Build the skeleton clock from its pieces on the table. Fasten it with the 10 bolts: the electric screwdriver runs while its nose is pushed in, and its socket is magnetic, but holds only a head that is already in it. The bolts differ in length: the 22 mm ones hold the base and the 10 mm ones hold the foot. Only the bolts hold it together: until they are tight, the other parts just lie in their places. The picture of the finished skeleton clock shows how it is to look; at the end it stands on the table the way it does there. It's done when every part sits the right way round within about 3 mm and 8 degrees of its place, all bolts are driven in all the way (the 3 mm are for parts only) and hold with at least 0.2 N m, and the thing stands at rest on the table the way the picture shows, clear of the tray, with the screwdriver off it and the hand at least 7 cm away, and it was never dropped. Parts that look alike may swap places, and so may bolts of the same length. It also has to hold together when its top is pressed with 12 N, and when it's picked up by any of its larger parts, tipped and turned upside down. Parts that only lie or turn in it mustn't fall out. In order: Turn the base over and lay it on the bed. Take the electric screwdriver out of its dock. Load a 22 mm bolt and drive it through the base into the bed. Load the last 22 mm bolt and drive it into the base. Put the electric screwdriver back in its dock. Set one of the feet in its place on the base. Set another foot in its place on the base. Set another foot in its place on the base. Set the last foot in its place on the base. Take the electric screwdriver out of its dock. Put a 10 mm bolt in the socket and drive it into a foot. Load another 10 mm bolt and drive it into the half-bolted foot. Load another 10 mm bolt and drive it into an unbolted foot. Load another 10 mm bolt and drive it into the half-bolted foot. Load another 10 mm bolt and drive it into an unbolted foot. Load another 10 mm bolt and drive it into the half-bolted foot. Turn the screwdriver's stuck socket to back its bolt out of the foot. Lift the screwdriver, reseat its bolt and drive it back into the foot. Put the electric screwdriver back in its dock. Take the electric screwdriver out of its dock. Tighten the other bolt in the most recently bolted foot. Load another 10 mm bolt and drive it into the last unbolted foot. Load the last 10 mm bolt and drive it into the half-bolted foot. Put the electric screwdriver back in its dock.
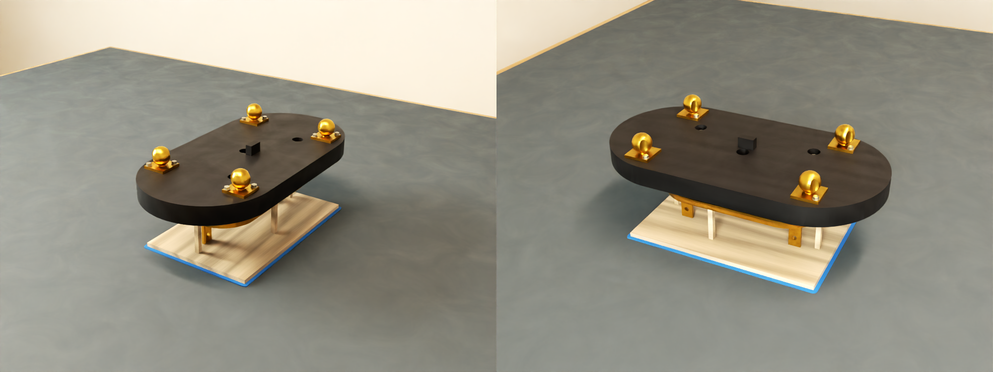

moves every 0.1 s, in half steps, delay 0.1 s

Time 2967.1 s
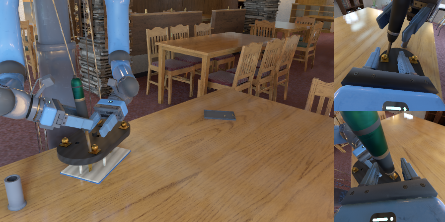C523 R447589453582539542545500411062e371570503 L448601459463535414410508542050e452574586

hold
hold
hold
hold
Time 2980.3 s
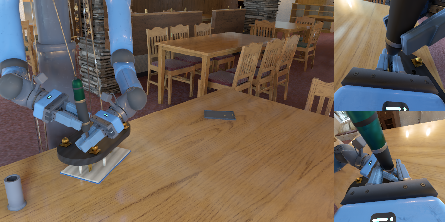C523 R445589450591536480473515405038e360574534 L441608446437543435429503571014e458569560

R499498492502502500500 L501500494498484498500
R498500490504502499500 L501502494498486498500
R498500488506502499500 L503502493498484498500
L503502495498484498500
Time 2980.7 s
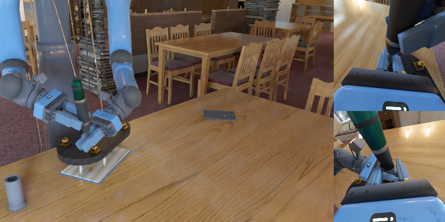C523 R445589450591536480473516405038e360574534 L441607446446543428421505561014e456570564

R499500492500502500500 L503502495498484498500
L503502495498486498500
L501502496498486498500
R499500492 L501502494498486498500
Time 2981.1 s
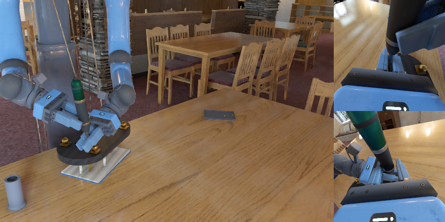C523 R445589450591536480473517405038e360574534 L442607445456543421414506551014e455572568

L503502493498486498500
R497500492 L501502494498488498500
R497500492
hold
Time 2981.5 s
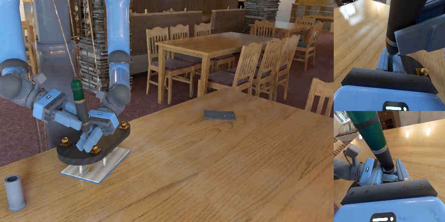C523 R445588450591536480473517405038e360574534 L443607445464542417410507542014e453572571

L499502496
R499500492
hold
hold
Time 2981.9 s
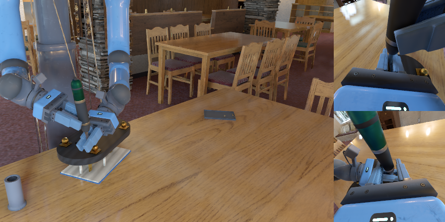C523 R445588449591536480473517405038e360574534 L443607445465542417410507542014e453572571

hold
hold
hold
hold
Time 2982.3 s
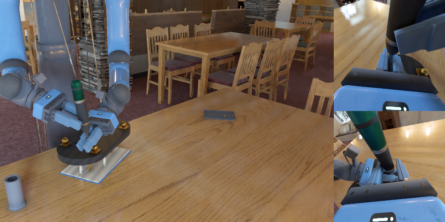C523 R445588449591536480473517405038e360574534 L443608445464542417410507542014e453572571

hold
hold
hold
hold
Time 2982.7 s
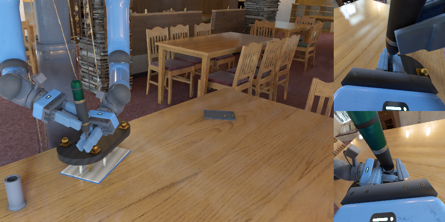C523 R445588449591536480473517405038e360574534 L443608445464542417410507543014e453572571

hold
hold
hold
hold
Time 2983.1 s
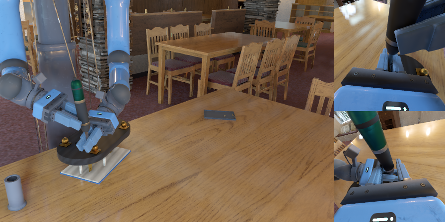C523 R445588449591536480473517405038e360574534 L443608445465542417410507542014e453572571

hold
hold
hold
hold
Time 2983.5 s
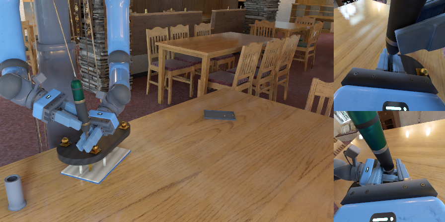C523 R445588449591536480473517405038e360574534 L443608445464542417410507542014e453572571

hold
hold
hold
hold
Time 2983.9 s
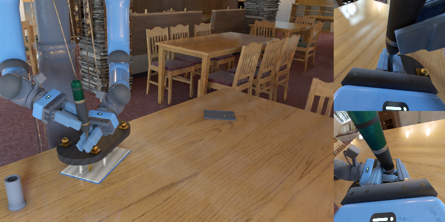C523 R445588449591536480473517405038e360574534 L443608445464542417410507542014e453572571

hold
hold
hold
hold
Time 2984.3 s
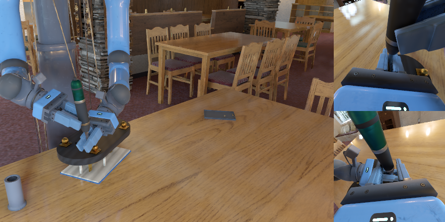C523 R445588449591536480473517405038e360574534 L443608445464542417410507542014e453572571

hold
hold
hold
hold
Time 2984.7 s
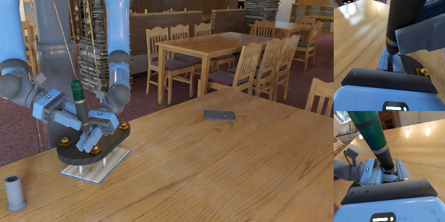C523 R445588449591536480473517405038e360574534 L443608445464542417410507542014e453572571

hold
L499502496500500498514
L499502496500500498510
R499500494500500502500
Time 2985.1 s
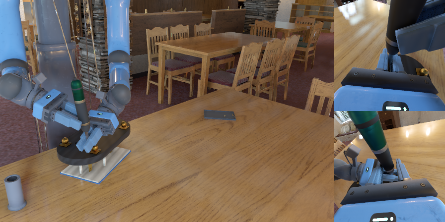C523 R445588449591536480473517405038e360574534 L443608445464543417410507543014e453572571

hold
R501502492500498500500
L496502499500512502500
R499504494500500502500 L492502503502524502500
